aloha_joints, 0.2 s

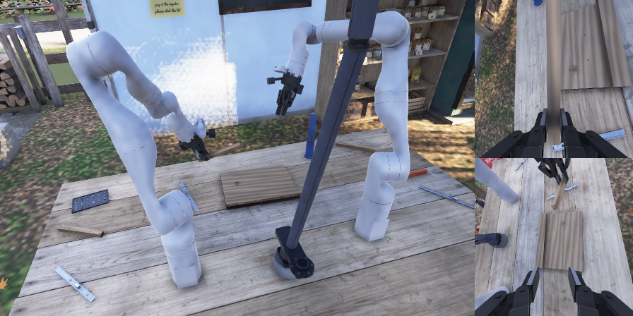R joints -18 34 -46 74 -4 86 62, 474 -142 1085, -25 40 -88, 96 -2 -28, 44. L joints -32 24 -46 120 -10 24 99, 471 189 941, 26 -40 -88, -94 9 -32, 17. Camera -545 268 1596, 81 -17 -56, -24 -97 -5
[-0.567, 0.421, -0.808, 2.099, -0.167, 0.412, 1.728, 0.20, -0.319, 0.588, -0.810, 1.293, -0.071, 1.495, 1.083, 0.52]

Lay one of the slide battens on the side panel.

[-0.531, 0.484, -0.892, 2.080, -0.097, 0.313, 1.854, 0.00, -0.289, 0.639, -0.748, 1.268, -0.147, 1.488, 0.881, 0.52]
